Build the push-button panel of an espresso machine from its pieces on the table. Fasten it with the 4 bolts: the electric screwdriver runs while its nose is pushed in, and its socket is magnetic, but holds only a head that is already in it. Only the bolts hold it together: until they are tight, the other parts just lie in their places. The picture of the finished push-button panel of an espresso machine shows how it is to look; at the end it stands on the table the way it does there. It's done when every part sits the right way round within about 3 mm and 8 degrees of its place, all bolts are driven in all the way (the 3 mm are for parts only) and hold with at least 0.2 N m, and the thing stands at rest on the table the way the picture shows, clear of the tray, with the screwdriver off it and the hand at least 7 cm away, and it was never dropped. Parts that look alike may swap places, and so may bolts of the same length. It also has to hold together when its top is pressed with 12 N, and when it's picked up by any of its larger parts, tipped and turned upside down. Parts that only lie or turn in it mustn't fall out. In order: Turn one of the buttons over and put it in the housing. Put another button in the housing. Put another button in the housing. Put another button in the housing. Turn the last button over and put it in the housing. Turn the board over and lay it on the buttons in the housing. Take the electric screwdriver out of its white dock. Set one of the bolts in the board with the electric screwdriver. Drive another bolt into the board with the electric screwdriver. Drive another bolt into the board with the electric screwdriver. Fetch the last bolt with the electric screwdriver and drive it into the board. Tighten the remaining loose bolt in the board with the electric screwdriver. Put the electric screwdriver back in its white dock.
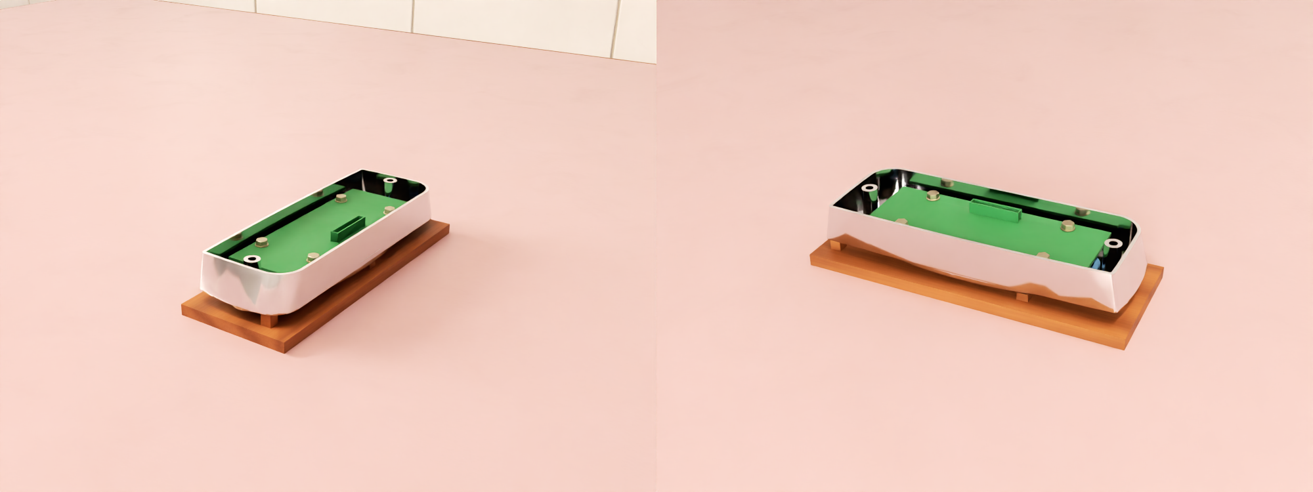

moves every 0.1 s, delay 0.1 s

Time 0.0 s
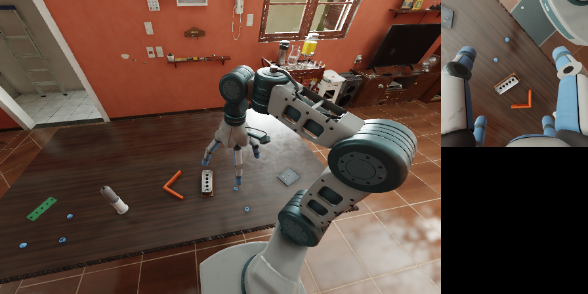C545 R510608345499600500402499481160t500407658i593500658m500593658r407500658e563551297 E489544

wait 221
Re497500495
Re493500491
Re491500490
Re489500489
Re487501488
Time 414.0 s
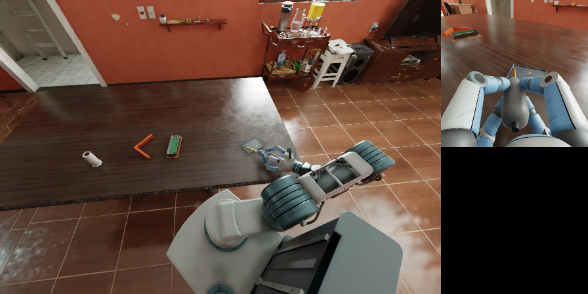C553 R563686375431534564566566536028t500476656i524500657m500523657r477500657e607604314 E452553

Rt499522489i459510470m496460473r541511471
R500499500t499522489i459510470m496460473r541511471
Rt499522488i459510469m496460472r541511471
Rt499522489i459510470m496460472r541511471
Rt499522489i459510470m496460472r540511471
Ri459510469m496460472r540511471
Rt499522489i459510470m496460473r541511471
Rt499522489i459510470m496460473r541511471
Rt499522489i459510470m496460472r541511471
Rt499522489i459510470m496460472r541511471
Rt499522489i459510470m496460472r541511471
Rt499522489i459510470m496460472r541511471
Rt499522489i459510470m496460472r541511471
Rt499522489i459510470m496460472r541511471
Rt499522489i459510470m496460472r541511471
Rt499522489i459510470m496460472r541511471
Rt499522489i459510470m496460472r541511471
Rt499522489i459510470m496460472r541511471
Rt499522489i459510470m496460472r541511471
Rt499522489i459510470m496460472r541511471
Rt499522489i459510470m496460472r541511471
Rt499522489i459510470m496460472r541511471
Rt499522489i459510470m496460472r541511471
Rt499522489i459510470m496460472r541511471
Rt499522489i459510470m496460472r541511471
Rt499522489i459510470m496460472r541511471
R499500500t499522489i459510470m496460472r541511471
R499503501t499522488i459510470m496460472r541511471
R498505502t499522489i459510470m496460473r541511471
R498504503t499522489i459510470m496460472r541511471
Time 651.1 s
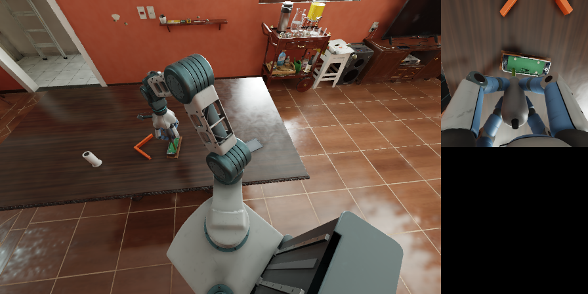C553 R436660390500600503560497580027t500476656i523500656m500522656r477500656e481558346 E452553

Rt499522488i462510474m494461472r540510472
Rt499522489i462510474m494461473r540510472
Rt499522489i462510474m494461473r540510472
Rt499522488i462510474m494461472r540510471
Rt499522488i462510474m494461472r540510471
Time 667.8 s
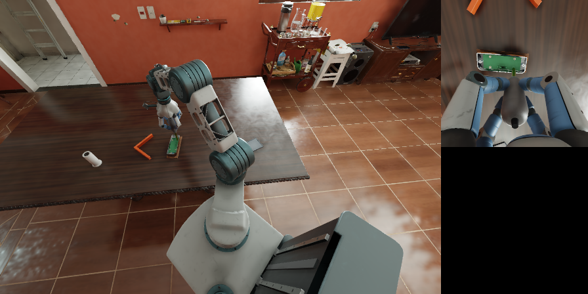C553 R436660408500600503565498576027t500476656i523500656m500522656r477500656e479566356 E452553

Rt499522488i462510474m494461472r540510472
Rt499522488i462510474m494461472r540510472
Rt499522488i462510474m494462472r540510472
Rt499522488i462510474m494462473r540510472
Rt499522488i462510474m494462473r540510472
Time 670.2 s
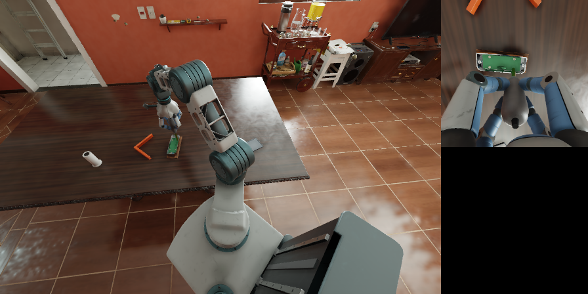C553 R436661408500600503565498576027t500476656i523500656m500522656r477500656e479566357 E452553

Rt499522489i462510474m494462473r539510473
Rt499523489i462510474m494462473r539510473
Rt499523489i462510474m494462473r539510473
Rt499523488i462510474m494462473r539510473
Rt499523488i462510474m494461472r539510472
R501506499t499523488i462510474m494462472r539510472
Rt499523488i462510474m494462473r539510472
Rt499523488i462510474m494462474r539510473
R500506500t499523488i462510474m494462473r539510472
Rt499523488i462510474m494462473r539510472
Rt499523488i462510474m494462473r539510473
Rt499523488i462510474m494462473r539510473
Rt499523488i462510474m494462473r539510473
Rt499523488i462510474m494462473r539510473
Rt499523488i462510474m494462473r539510473
Rt499523488i462510474m494462473r539510473
Rt499523488i462510474m494462473r539510473
Rt499523488i462510474m494462473r539510473
Rt499523488i462510474m494462473r539510473
Rt499523488i462510474m494462473r539509473
Rt499523488i462510474m494462473r539509473
Rt499523488i462510474m494462474r539509473
Rt499523488i462510474m494462474r539509473
Rt499523488i462510474m494462473r539509473
Rt499523488i462510474m494462473r539509473
Rt499523488i462510474m494462473r539509473
Rt499523488i462510474m494462473r539509473
Rt499523488i462510474m494462474r539509473
Rt499523488i462510474m494462474r539509473
Rt499523488i462510474m494462473r539509473
Rt499523488i462510474m494462473r539509473
Rt499523488i462510474m494462473r539509473
Rt499523488i462510474m494462474r539509473
Rt499523488i462510474m494462474r539509473
Rt499523488i462510474m494462473r539509473
Rt499523488i462510474m494462473r539509473
Rt499523488i462510474m494462473r539509473
Rt499523488i462510474m494462474r539509473
Rt499523488i462510474m494462474r539509473
Rt499523488i462510474m494462473r539509473
Rt499523488i462510474m494462473r539509473
Rt499523488i462510474m494462473r539509473
Rt499523488i462510474m494462474r539509473
Rt499523488i462510474m494462474r539509473
Rt499523488i462510474m494462473r539509473
Rt499523488i462509474m494462473r539509473
Rt499523488i462509474m494462473r539509473
Rt499523488i462509474m494462474r539509473
Rt499523488i462509474m494462474r539509473
Rt499523488i462509474m494462473r539509473
Rt499523488i462509474m494462473r539509473
R499504499500500499500t499523488i462509474m494462473r539509473
R498502498501500498500t499523488i462509474m494462474r539509473
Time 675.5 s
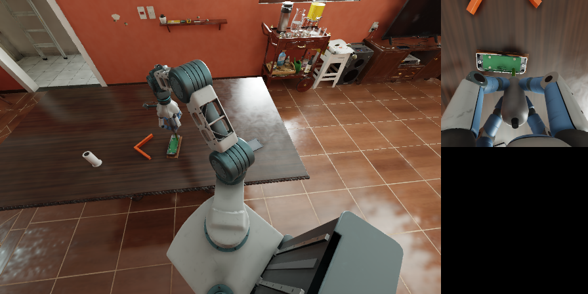C553 R436661408500600503565498576027t500476656i523500656m500522656r477500656e479566357 E452553

R492501495503500494500t499523488i462509474m494462473r540509472
R486501492505500489500t499523488i462509474m494462473r540509472
R480503490508500486500t499523488i462509474m494461473r540509472
R479505489509500484500t499523488i462509474m494462473r539509472
R479506489510500483500t499523488i462509474m493462474r539509473
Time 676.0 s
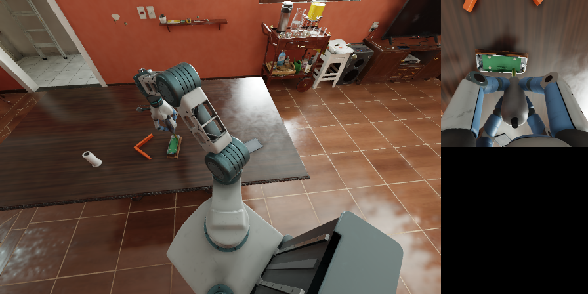C553 R432660405513599510565484575027t500476656i523500656m500522656r477500656e469567353 E452553

R480507489509500483500t499523488i462509474m494462473r539509473
R487504492506500488500t499523488i462509474m494461473r539509473
R496499497t499523488i462509474m494461472r540509472
R505488502500500502500t499523488i462509474m494461472r540509471
R509479505498500506500t499523488i462509474m494460471r541509471
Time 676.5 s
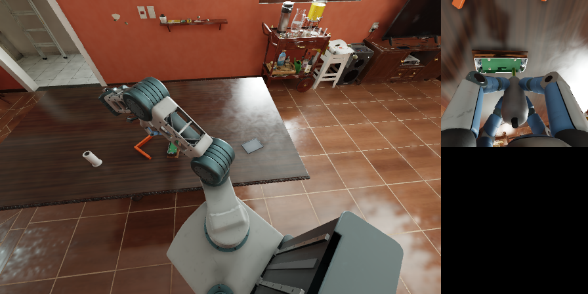C553 R425662402534592521558462572027t500476656i523500656m500522656r477500656e449574347 E452553

R512479506495500509500t499523488i462509474m494461472r540509471
R514485507494500511500t499523488i462509474m494461472r540509472
R520487510492500514500t499523488i462509474m494461472r540509472
R524486511491500517500t499523488i462509474m494461472r540509471
R523488510491500516500t499523488i462509474m494461472r541509471
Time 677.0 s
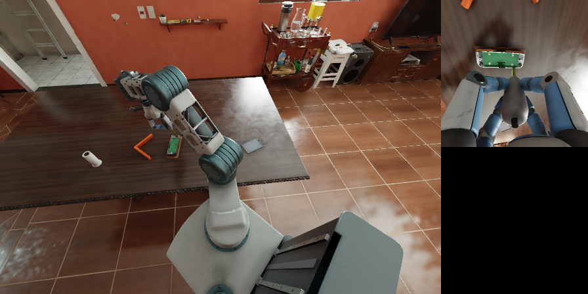C553 R431654405518598513563479574027t500476656i523500656m500522656r477500656e466566350 E452553

R517492508493500512500t499523488i462509474m494461472r540509471
R509496505495500507500t499523488i462509474m494461472r540509472
Rt499523488i462509474m494461472r540509472
Rt499523488i462509474m494461472r540509471
Rt499523488i462509474m494461472r540509471
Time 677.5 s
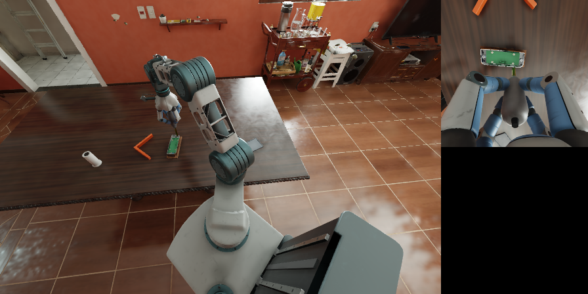C553 R438650408500600503566498575027t500476656i523500656m500522656r477500656e482563354 E452553

Rt499523487i462509474m494461472r540509471
Rt499523487i462509474m494461472r540509471
Rt499523487i462509474m494461472r540509471
Rt499523488i462509474m494461473r540509472
Rt499523488i462509474m494461473r540509472
Rt499523488i462509474m494461473r540509472
Rt499523488i462509474m494461471r540509471
Rt499523488i462509474m494460471r540509471
Rt499523488i462509474m494461472r540509472
Rt499523488i462509474m494461472r540509472
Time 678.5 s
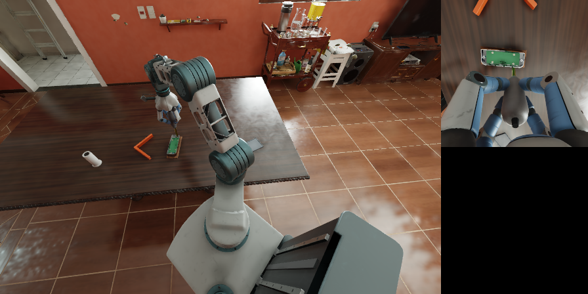C553 R438650408500600502566498575027t500476656i523500656m500522656r477500656e482563354 E452553

Rt499523488i462509474m494461472r540509471
Rt499523488i462509474m494461472r540509471
Rt499523488i462509474m494461472r540509472
Rt499523488i462509474m494461472r540509472
Rt499523488i462509474m494461472r540509472
Rt499523488i462509474m494461472r540509471
Rt499523488i462509474m494461472r540509471
Rt499523488i462509474m494461472r540509472
Rt499523488i462509474m494461472r540509472
Rt499523488i462509474m494461472r540509472
Rt499523488i462509474m494461472r540509471
Rt499523488i462509474m494461472r540509471
Rt499523488i462509474m494461472r540509472
Rt499523488i462509474m494461472r540509472
Rt499523488i462509474m494461472r540509472
Rt499523488i462509474m494461471r540509471
Rt499523488i462509474m494461471r540509471
Rt499523488i462509474m494461472r540509472
Rt499523488i462509474m494461472r540509472
Rt499523488i462509474m494461472r540509472
Rt499523488i462509474m494461472r540509471
Rt499523488i462509474m494461471r540509471
Rt499523488i462509474m494461472r540509472
Rt499523488i462509474m494461472r540509472
Rt499523488i462509474m494461472r540509472
Rt499523488i462509474m494461471r540509471
Rt499523488i462509474m494461471r540509471
Rt499523488i462509474m494461472r540509472
R499497499t499523488i462509474m494461472r540509472
R495491498t499523488i462509474m494461472r540509472
R491483497t499523488i462509474m494461472r540509472
R488477495t499523488i462509474m494461472r540509472e498499495
R487474494t499523488i462509474m494461472r540509472
R489477495t499523488i462509474m494461472r540509472
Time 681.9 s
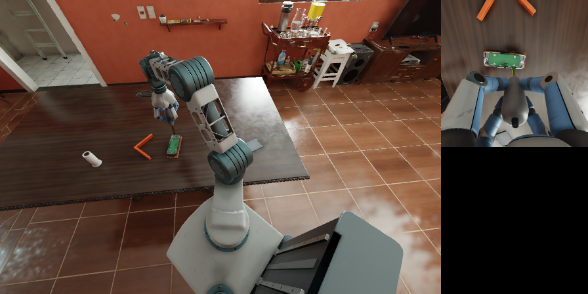C553 R434643406500600503566498575027t500476656i523500656m500522656r477500656e481562352 E452553

R490483496t499523488i462509474m494461472r540509472
R494491498t499523488i462509474m494461472r540509472
R499496499501500501500t499523488i462509474m494461471r540509471
R501499500t499523488i462509474m494460471r540509471
R501499500500500500500t499523488i462509474m494461472r540509472
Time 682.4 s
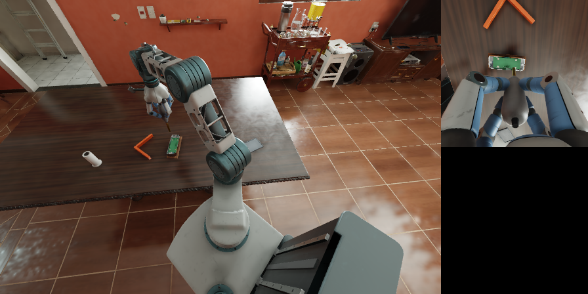C553 R431637405499600503566498575027t500476656i523500656m500522656r477500656e480561351 E452553

Rt499523488i462509474m494461472r540509472
Rt499523488i462509474m494461472r540509472
Rt499523488i462509474m494461471r540509471
Rt499523488i462509474m494460471r540509471
Rt499523488i462509474m494461472r540509472
Rt499523488i462509474m494461472r540509472
Rt499523488i462509474m494461472r540509472
Rt499523488i462509474m494461471r540509471
Rt499523488i462509474m494460471r540509471
Rt499523488i462509474m494461472r540509472
Rt499523488i462509474m494461472r540509472
Rt499523488i462509474m494461472r540509472 B509500500
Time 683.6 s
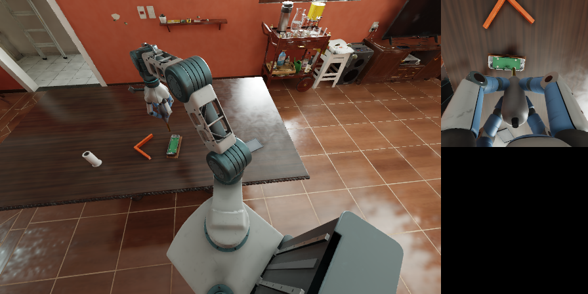C553 R431637405499600503566498575027t500476656i523500656m500522656r477500656e479562351 E452553

Rt499523488i462509474m494460471r540509471 B523500500
Rt499523488i462509474m494460472r540509472 B538500500
Rt499523488i462509474m494461472r540509472 B548500500
Rt499523488i462509474m494461472r540509472 B554500500
Rt499523488i462509474m494461472r540509471 B554500500
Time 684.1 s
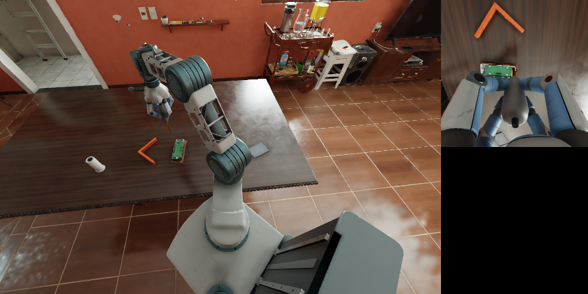C553 R431637405499600503566498575027t500476656i523500656m500522656r477500656e477562353 E452553

Rt499523488i462509474m494460471r540509471 B549500500
Rt499523488i462509474m494460472r540509472 B539500500
Rt499523488i462509474m494461472r540509472 B525500500
Rt499523488i462509474m494461472r540509471
Rt499523488i462509474m494461472r541509471
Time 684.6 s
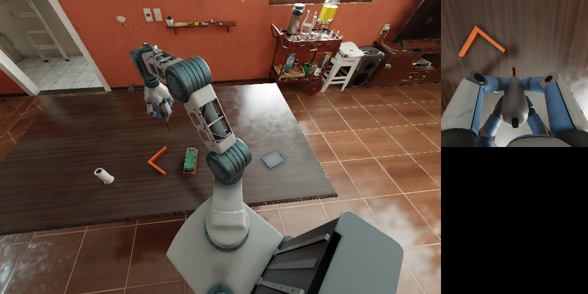C553 R431638405500600503566498575027t500476656i523500656m500522656r477500656e480562351 E452553

Rt499523488i462509474m494460472r540509472
Rt499523488i462509474m494460472r540509472
Rt499523488i462509474m494461472r540509472
Rt499523488i462509474m494461472r540508471
Rt499523487i462509474m494461471r540508471
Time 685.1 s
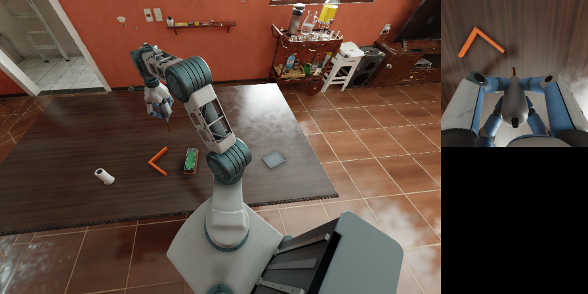C553 R431637405499600503566498575027t500476656i523500656m500522656r477500656e479562351 E452553

Rt499523487i462509474m494460471r540508471
Rt499523488i462509474m494460472r540509472
Rt499523488i462509474m494461472r540509472
Rt499523488i462509474m494461472r540508472
Rt499523487i462509474m494461471r540508471
R497499498t499523488i462509474m494460471r540508471
R490499492t499523488i462509474m494460472r540508472
R481500486500499500500t499523488i462509474m494461472r540508472
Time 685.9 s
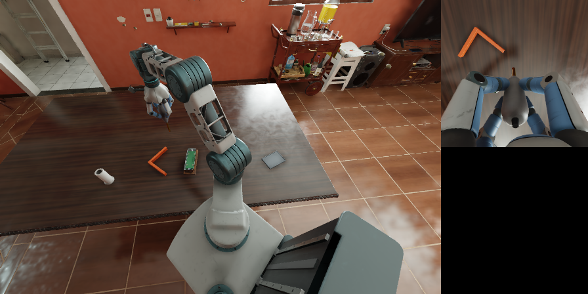C553 R430637405499600503566498575027t500476656i523500656m500522656r477500656e479562351 E452553

R476500481500498500500t499523488i462509474m494461472r540508472
R475500479500498500500t499523487i462509474m494461471r540508471
R475499478t499523488i462509474m494460471r540508471
R474498478500499500500t499523488i462509474m494460472r540508472
R473498478500498500500t499523488i462509474m494461472r540508472
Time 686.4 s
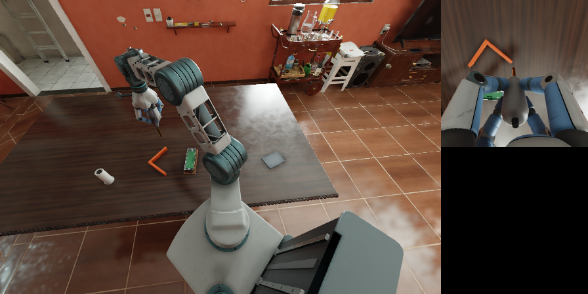C553 R419638396499600503564498577027t500476656i523500656m500522656r477500656e473561348 E452553

R473498479t499523488i462509474m494461472r540508472
R474498479500498500500t499523487i462509474m494461471r540508471
R474499478t499523488i462509474m494460471r540508471
R473499478500498500500t499523488i462509474m494460472r540508472
R473499478t499523488i462509474m494461472r540508472
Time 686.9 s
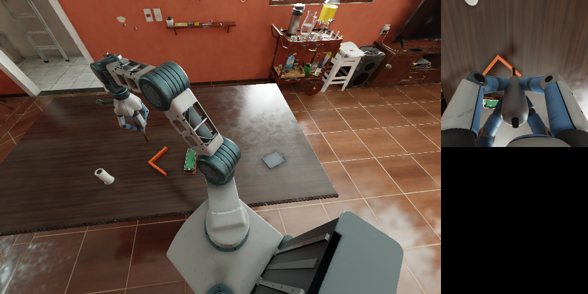C553 R405638384500600503562498579027t500476656i523500656m500522656r477500656e464562343 E452553

R475499478500499501500t499524488i462509474m494461472r540508472
R476499478500499501500t499524487i462509474m494461471r540508471e486506494
R475499478500498500500t499524488i462509474m494460471r541508471
R474499477t499524487i462509474m494460471r540508471
R473499478500499500500t499524488i462509474m494461472r540508472
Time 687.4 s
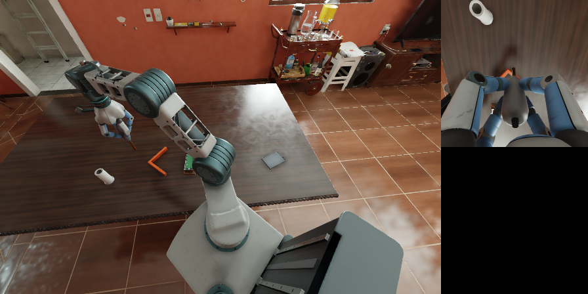C553 R391637373499600503560498580027t500476656i523500656m500522656r477500656e455565339 E452553

R473498480500498501500t499524488i462509474m494461472r540508472
R474499481t499524487i462509474m494461471r540508471
R474500480500498500500t499524487i462509474m494460471r541508471
R474501479t499524487i462509474m494460471r541508471
R475500479500499500500t499524487i462509474m494461471r540508471
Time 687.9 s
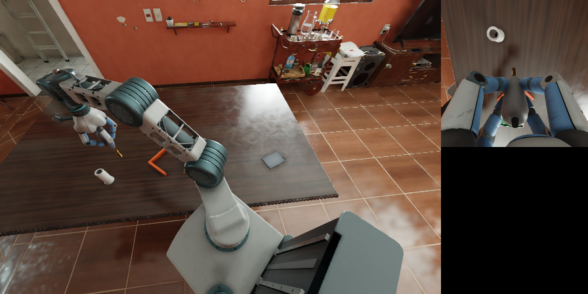C553 R375638360499600502557498582027t500476656i523500656m500522656r477500656e442569333 E452553

R475501479500499501500t499524488i462509474m494461472r540508472
R475501479500498501500t499524487i462509474m494461471r540508471
R475500479500498500500t499524487i462509474m494460471r541508471
R475499480t499524487i462509474m494460471r541508471
R477499482500499500500t499524487i462509474m494461471r540508471
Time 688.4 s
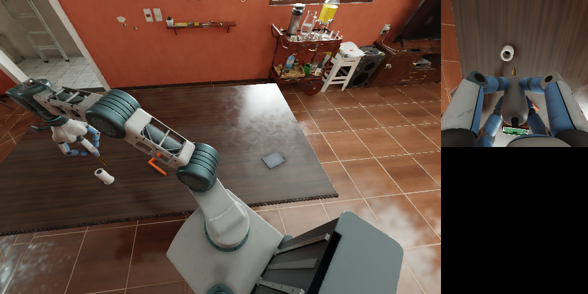C553 R363638351499600502555499583027t500476656i523500656m500522656r477500656e432573328 E452553

R483499486t499524487i462509474m494461472r540508472
R491499493t499524487i462509474m494461471r540508471
Rt499524487i462509474m494460471r541508471
Rt499524487i462509474m494460471r541508471
Rt499524487i462509474m494461471r540508471
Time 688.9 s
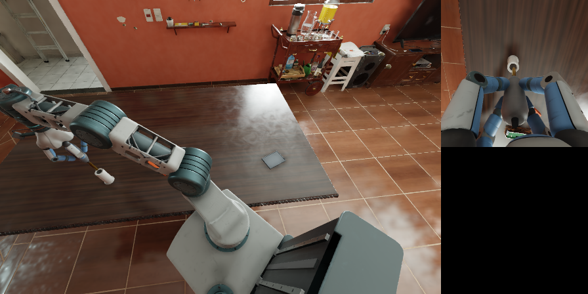C553 R356638345499600502555499584027t500476656i523500656m500522656r477500656e425576324 E452553

Rt499524487i462509474m494461472r540508472
Rt499524487i462509474m494461471r540508471
Rt499524487i462509474m494460471r541508471
Rt499524487i462509474m494460471r541508471
Rt499524487i462509474m494461471r540508471
Rt499524487i462508474m494461472r540508472
Rt499524487i462508474m494461471r540508471
Rt499524487i462508474m494460471r541508471
Rt499524487i462508474m494460471r541508471
Rt499524487i462508474m494461471r540508471
Rt499524487i462508474m494461472r540508472
Rt499524487i462508474m494461471r540508471
Rt499524487i462508474m494460471r541508471
Rt499524487i462508474m494460471r541508471
Rt499524487i462508474m494461471r540508471
Rt499524487i462508474m494461472r540508472
Rt499524487i462508474m494461471r540508471
R500508499500499500500t499524487i462508474m494460471r541508471
R500520498t499524487i462508474m494460471r541508471e503511507
R501531499t499524487i462508474m494461471r540508471
R501535501t499524487i462508474m494461472r540508472
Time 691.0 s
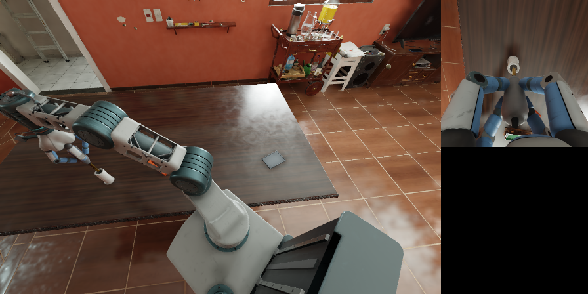C553 R356642344499600502554498584027t500476656i523500656m500522656r477500656e425578325 E452553

R501533500t499524487i462508474m494461471r541508471
R500527500t499524487i462508474m494460471r541508471
R500519499t499524487i462508474m494460471r541508471
R501513500t499524487i462508474m494461471r540508471
R501510499t499524487i462508474m494461472r540508472
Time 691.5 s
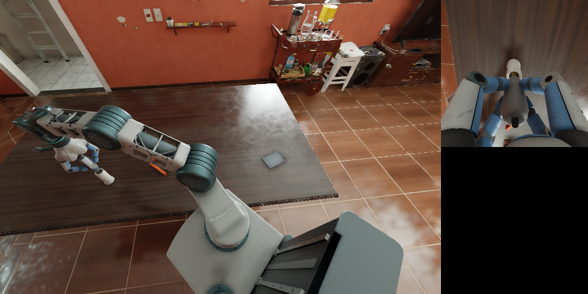C553 R356659344499600502554499584027t500476656i523500656m500522656r477500656e426584327 E452553

R500509499t499524487i462508474m494461471r541508471
R499508499t499524487i462508474m494460471r541508471
R499508499t499524487i462508474m494460471r541508471
R499505500t499524487i462508474m494461471r540508471
Rt499524487i462508474m494462473r541508471
